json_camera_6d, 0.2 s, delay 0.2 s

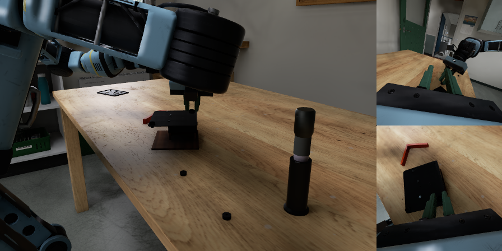R 11 -54 895, 1 56 83, 100 5 -5, 15. L -50 -197 975, 71 21 -67, -70 24 -67, 30. Base. Camera 356, -2 -95 -31
{"right": {"position": [0.011, -0.054, 0.895], "rotation": [0.070, -0.826, 0.560, 0.998, 0.052, -0.047], "gripper": 0.015}, "left": {"position": [-0.050, -0.197, 0.975], "rotation": [-0.020, -0.949, -0.314, -0.702, 0.236, -0.672], "gripper": 0.030}, "base": [0.000, 0.000, 0.000]}

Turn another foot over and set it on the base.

{"right": {"position": [0.012, -0.029, 0.899], "rotation": [-0.003, -0.797, 0.604, 1.000, -0.017, -0.018], "gripper": 0.000}, "left": {"position": [-0.049, -0.197, 0.975], "rotation": [-0.020, -0.949, -0.313, -0.701, 0.237, -0.672], "gripper": 0.029}, "base": [0.000, 0.000, 0.000]}
